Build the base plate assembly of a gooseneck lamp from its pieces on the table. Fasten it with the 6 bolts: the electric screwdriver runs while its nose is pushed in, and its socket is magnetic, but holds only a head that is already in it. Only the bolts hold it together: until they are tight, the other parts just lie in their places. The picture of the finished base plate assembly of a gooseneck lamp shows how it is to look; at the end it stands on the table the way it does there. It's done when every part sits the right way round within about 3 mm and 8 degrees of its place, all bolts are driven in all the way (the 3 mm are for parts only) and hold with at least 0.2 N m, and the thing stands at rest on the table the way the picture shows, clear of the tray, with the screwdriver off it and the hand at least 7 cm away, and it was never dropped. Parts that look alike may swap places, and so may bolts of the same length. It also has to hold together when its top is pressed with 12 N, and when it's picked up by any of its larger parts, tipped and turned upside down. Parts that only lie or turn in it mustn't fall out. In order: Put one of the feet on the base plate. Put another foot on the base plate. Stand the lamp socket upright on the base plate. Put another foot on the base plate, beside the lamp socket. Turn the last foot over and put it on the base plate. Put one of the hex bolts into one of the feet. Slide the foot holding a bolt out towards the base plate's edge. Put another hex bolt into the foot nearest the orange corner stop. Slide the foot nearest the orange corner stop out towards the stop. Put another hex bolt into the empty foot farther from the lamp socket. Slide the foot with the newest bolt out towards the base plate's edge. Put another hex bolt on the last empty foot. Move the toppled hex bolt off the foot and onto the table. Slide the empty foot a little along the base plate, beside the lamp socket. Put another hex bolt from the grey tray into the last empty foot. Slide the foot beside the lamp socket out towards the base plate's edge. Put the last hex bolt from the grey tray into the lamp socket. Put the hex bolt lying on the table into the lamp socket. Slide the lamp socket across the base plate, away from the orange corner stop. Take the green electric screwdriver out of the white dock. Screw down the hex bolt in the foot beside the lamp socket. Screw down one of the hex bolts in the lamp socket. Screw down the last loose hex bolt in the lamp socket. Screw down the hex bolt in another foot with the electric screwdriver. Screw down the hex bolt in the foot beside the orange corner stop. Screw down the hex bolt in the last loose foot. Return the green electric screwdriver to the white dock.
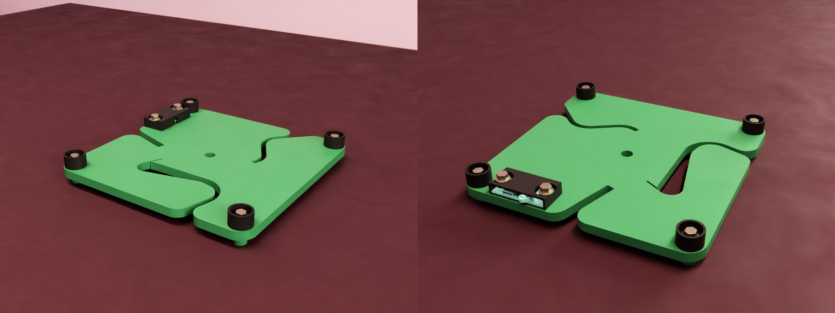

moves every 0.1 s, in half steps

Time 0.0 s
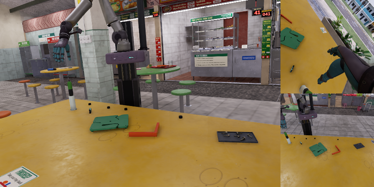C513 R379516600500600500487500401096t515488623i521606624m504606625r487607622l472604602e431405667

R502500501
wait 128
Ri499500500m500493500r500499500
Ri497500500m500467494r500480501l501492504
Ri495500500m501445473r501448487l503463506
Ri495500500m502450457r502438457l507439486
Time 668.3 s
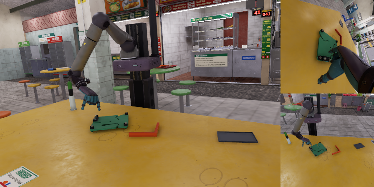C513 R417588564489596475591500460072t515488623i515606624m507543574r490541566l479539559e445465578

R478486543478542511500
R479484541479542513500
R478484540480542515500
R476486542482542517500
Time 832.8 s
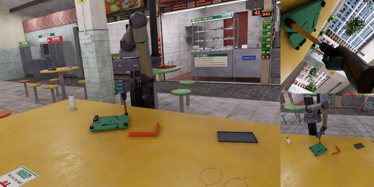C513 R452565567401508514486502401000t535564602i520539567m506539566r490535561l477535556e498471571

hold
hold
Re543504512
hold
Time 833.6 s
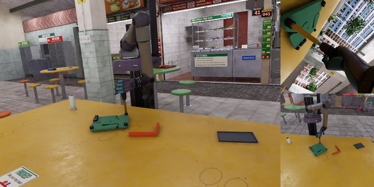C513 R452565567401508514486502401000t535564602i520539567m505539566r490535561l477535556e502470573

Ri501506491
Rr500509493
hold
hold
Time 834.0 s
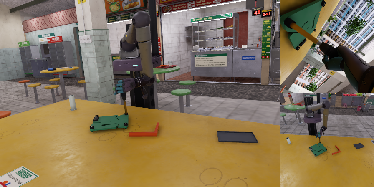C513 R452565567401508514486502401000t535564602i520539567m505538566r491535561l477535556e502470573

hold
Rr499509493
hold
hold
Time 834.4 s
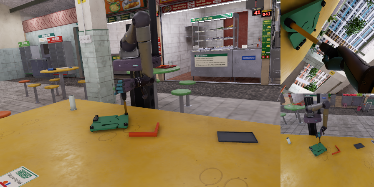C513 R452565567401508514486502401000t535564602i520539567m505538566r491535561l477535556e502470573

hold
hold
hold
hold
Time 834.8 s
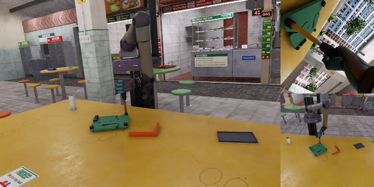C513 R452565567401508514486502401000t535564602i520539567m505538566r491535561l477535556e502470573

hold
Ri500506491
hold
hold
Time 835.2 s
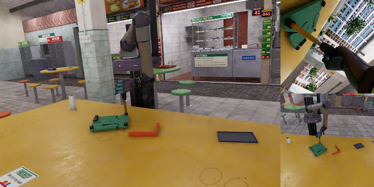C513 R452565567401508514486502401000t535564602i520539567m505538566r491535561l477535556e502470573

Rm501506491
hold
hold
hold
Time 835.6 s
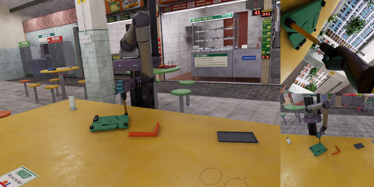C513 R452565567401508514486502401000t535564602i520539567m506538566r491535561l477535556e502470573

Rm500506491
Ri501506492
Rr498509493
hold
